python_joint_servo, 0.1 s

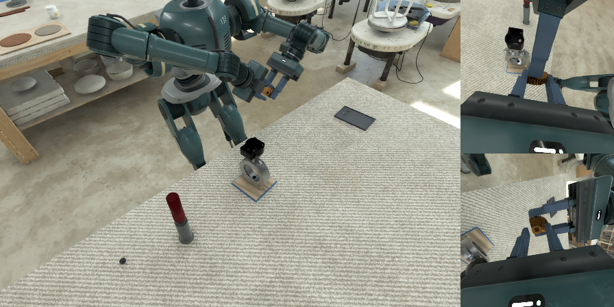R joints 133 33 -131 108 -17 37 29, 430 -15 304, 0 71 -70, 0 70 71, 32. L joints 70 34 -53 109 -83 76 -20, 422 7 285, 0 -70 -71, -100 0 0, 35. Torso joints 358. Base. Camera 974 -567 836, -56 40 -73, 63 78 -5
right.servo_j([2.322, 0.583, -2.280, 1.878, -0.294, 0.646, 0.498])
right.gripper.move(0.032)
left.servo_j([1.221, 0.598, -0.932, 1.910, -1.442, 1.333, -0.350])
left.gripper.move(0.035)
torso.move(0.358)
base.move(0.000, 0.000, 0.000)

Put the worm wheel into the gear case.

right.servo_j([2.316, 0.578, -2.278, 1.878, -0.295, 0.637, 0.499])
left.gripper.move(0.026)
